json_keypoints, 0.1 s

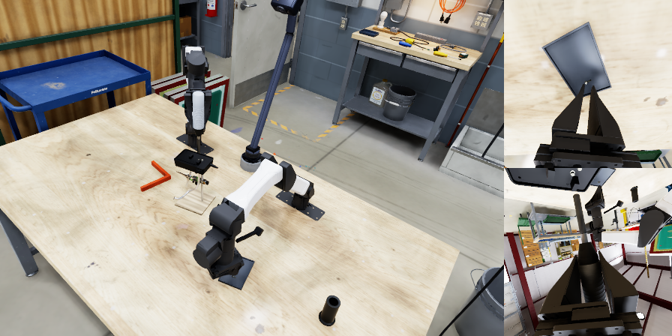R 328 5 331, 59 68 -42, -75 66 0, 36. L 494 333 38, 0 -1 -100, 31 95 0, 13. Camera 1019 725 921, -65 -46 -60, -63 77 9
{"right": {"points": [256.7, -76.6, 381.9, 349.0, -12.8, 330.9, 307.0, 23.6, 330.9]}, "left": {"points": [494.0, 333.6, 157.9, 499.1, 348.6, 37.8, 489.0, 317.3, 37.9]}}

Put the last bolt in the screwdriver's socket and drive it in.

{"right": {"points": [256.7, -76.6, 381.9, 345.2, -9.6, 330.9, 310.8, 20.3, 330.9]}, "left": {"points": [492.7, 333.5, 159.5, 493.2, 349.4, 39.4, 492.7, 316.5, 39.5]}}
